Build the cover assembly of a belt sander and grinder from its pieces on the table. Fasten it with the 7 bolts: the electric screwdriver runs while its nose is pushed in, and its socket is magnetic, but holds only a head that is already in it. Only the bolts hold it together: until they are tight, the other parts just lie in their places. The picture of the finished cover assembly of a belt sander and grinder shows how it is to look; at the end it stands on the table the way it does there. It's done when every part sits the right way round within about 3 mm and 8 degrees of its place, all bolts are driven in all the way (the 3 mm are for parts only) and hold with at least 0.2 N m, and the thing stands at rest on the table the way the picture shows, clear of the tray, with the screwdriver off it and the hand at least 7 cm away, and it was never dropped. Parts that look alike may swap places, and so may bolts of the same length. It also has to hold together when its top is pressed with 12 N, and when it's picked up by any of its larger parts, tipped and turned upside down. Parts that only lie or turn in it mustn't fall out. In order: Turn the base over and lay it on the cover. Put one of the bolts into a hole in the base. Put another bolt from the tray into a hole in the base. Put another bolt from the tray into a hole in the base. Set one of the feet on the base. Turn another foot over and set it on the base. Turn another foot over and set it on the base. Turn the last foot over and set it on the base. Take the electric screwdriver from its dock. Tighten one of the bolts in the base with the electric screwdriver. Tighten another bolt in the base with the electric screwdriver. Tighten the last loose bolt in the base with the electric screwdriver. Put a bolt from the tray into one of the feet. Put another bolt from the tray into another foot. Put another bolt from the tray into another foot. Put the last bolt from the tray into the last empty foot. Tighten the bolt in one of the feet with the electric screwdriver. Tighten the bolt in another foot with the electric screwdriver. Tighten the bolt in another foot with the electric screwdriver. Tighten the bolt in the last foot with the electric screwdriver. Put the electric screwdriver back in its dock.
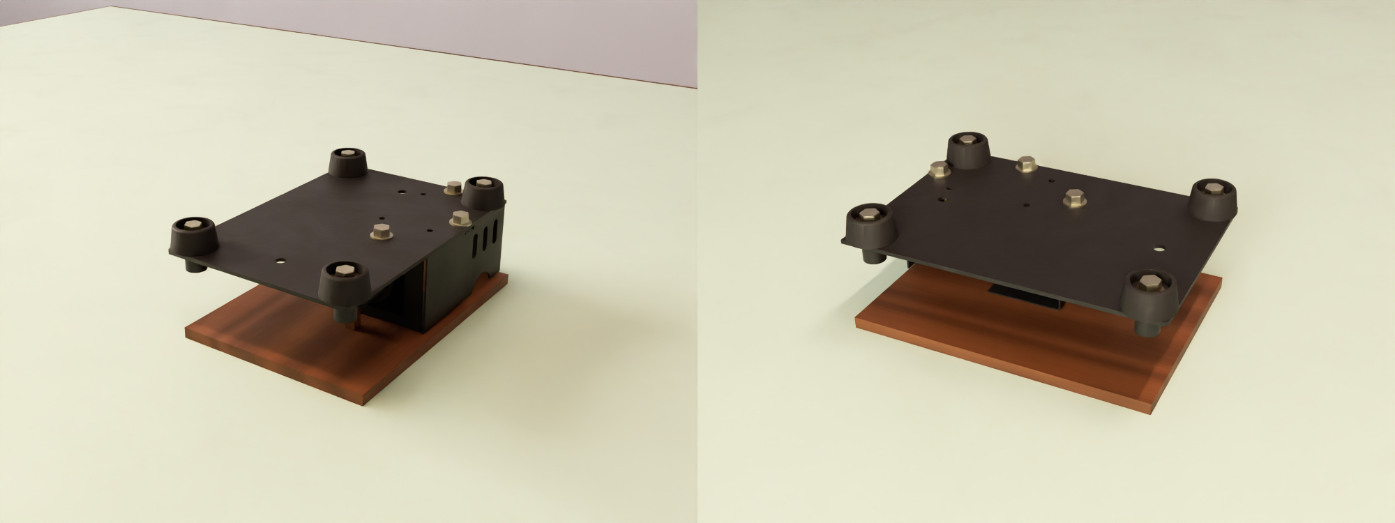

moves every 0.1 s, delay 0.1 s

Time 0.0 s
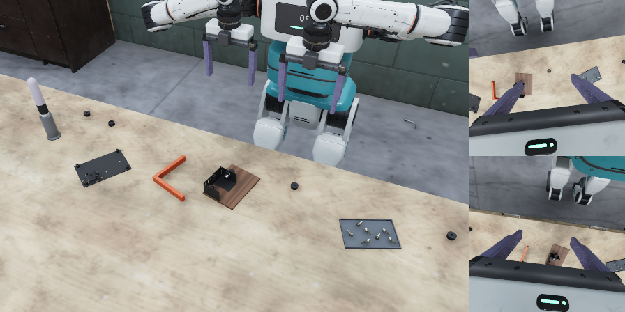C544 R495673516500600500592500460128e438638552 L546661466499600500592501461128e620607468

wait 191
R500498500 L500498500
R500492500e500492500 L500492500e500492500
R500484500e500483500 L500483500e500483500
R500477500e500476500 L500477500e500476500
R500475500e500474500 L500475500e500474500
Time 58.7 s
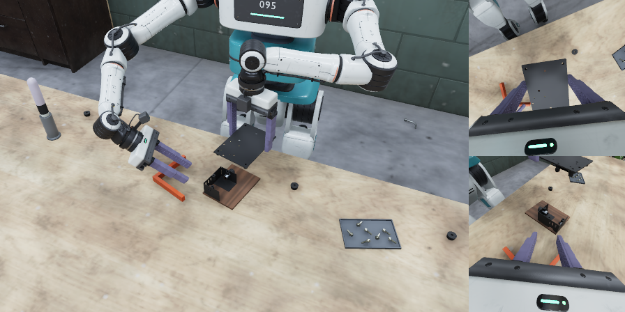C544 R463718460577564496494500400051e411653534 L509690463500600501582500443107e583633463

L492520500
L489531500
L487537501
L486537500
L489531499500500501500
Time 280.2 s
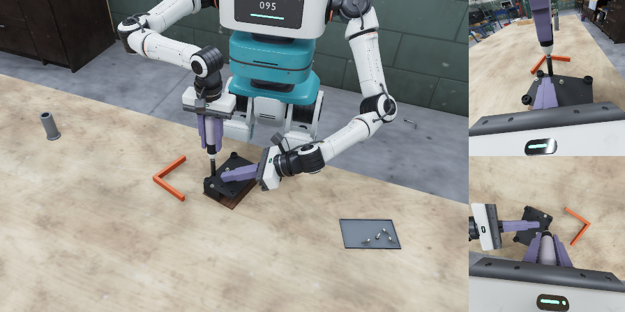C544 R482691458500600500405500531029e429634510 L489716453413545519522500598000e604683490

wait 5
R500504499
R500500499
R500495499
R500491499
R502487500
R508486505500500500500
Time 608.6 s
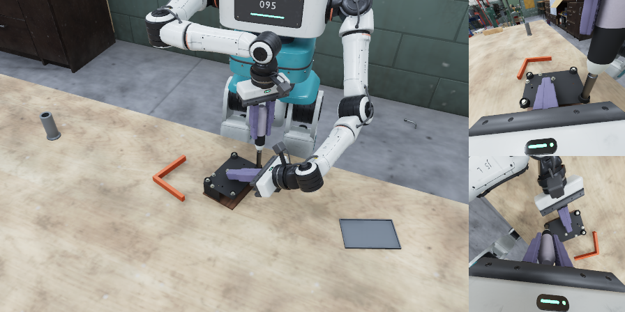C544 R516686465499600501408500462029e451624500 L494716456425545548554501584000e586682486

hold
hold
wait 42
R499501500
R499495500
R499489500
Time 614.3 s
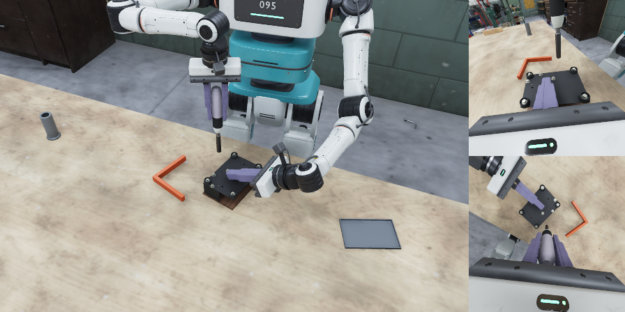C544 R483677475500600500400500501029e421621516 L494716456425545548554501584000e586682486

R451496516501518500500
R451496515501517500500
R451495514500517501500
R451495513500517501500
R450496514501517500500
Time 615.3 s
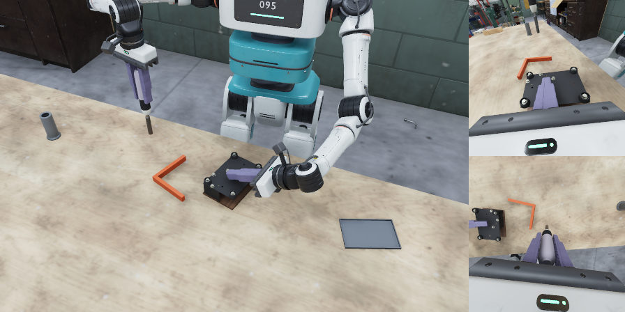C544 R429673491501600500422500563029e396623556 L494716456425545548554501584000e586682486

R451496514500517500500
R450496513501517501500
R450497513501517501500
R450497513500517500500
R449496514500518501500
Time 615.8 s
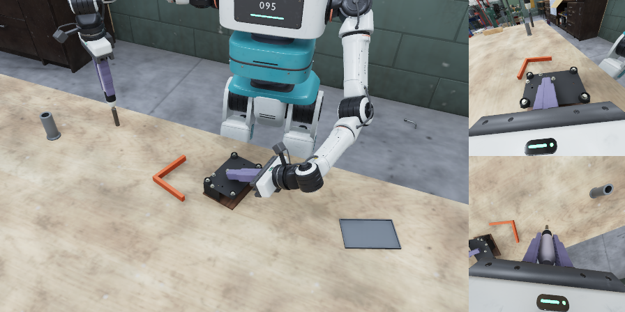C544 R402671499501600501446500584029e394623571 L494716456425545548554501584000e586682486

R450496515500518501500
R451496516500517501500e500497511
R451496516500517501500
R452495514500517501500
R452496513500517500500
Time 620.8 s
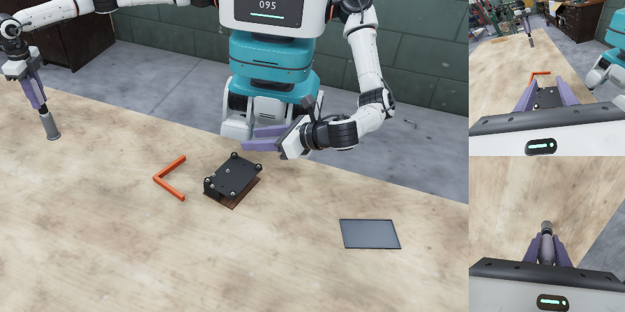C544 R339698518502600500514499599029e394630568 L508677451426547548554500584050e596670478

L500501500
hold
hold
R500500501
hold
hold
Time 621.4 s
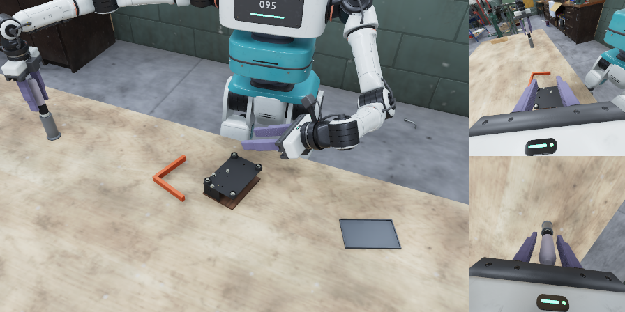C544 R339698518501600500514500599052e394630567 L508677451426547548555500584050e597670477

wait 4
R500498500
R500492500
R499485500
R499476501
R500470501
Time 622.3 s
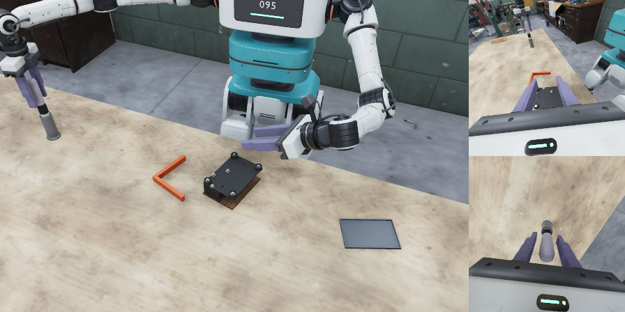C544 R339693518501600500514500599052e394629567 L508677451426547548555500584050e597670477

R500466500e500485497
R499465500 Le499501501
R500467499e501487492
R501472499 Le500504500
R500478499e502489494
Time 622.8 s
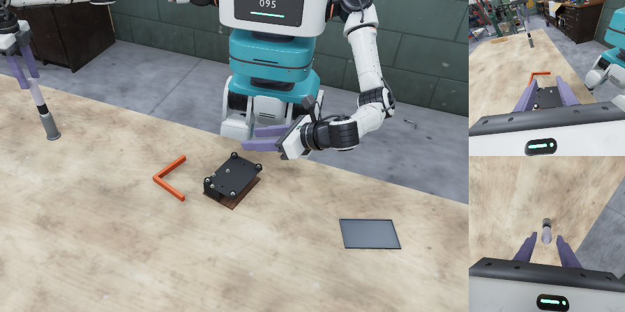C544 R338675518501600500514500599052e394623565 L508676451426547548554500584050e596670478

R500487500 Le501503499
R500493500e501494498
hold
hold
hold
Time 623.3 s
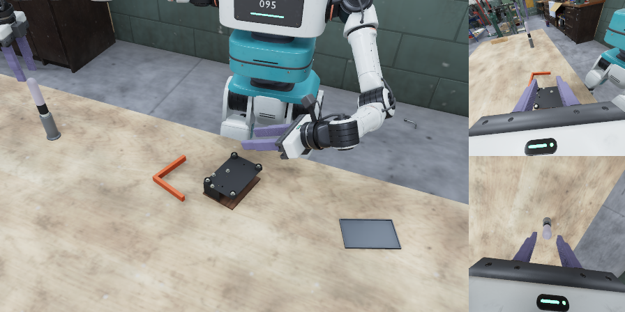C544 R339670518501600500514500599052e395619563 L508677451426547548555500584050e596670478

hold
hold
hold
hold
hold
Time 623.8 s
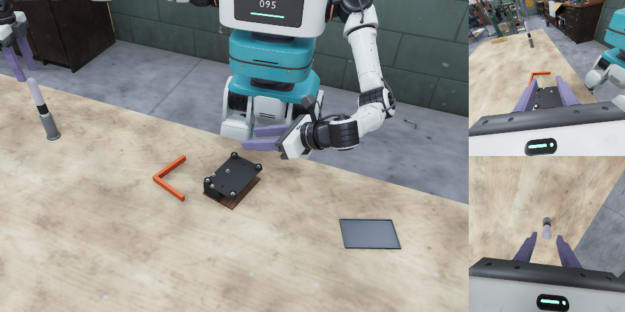C544 R338670518501600500514500599052e395619563 L508677451426547548555500584050e596670478

hold
hold
hold
hold
hold
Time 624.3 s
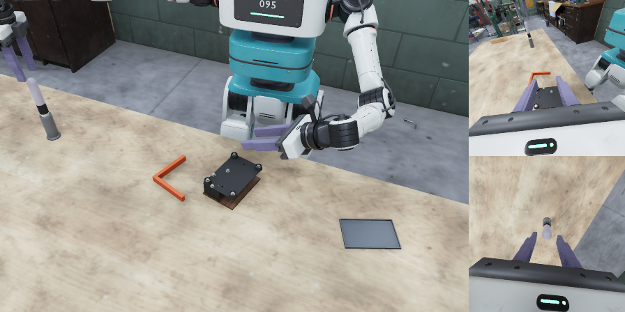C544 R338670518501600500514500599052e395619563 L508677451426547548555500584050e596670478

done
